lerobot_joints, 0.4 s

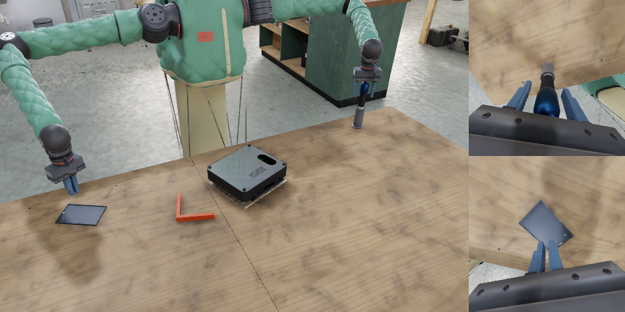R joints 46 90 -63 105 -95 73 -14, 581 -689 114, 0 0 -100, 50 -86 0, 8. L joints 110 98 -121 126 -100 82 -1, 489 575 169, 0 1 -100, -50 -86 -1, 60. Torso joints 697. Camera 1693 -548 913, -76 31 -57, 39 92 -2
{"right_j1.pos": 45.6, "right_j2.pos": 89.6, "right_j3.pos": -63.2, "right_j4.pos": 104.9, "right_j5.pos": -95.2, "right_j6.pos": 72.7, "right_j7.pos": -14.3, "right_grip.pos": 8, "left_j1.pos": 109.8, "left_j2.pos": 98.1, "left_j3.pos": -121.5, "left_j4.pos": 126.0, "left_j5.pos": -99.8, "left_j6.pos": 82.1, "left_j7.pos": -0.7, "left_grip.pos": 54, "t1.pos": 697.5}

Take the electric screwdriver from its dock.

{"right_j1.pos": 45.6, "right_j2.pos": 89.7, "right_j3.pos": -63.2, "right_j4.pos": 104.9, "right_j5.pos": -95.2, "right_j6.pos": 72.7, "right_j7.pos": -14.3, "right_grip.pos": 8, "left_j1.pos": 109.8, "left_j2.pos": 98.1, "left_j3.pos": -121.4, "left_j4.pos": 126.0, "left_j5.pos": -99.8, "left_j6.pos": 82.2, "left_j7.pos": -0.7, "left_grip.pos": 19, "t1.pos": 697.5}
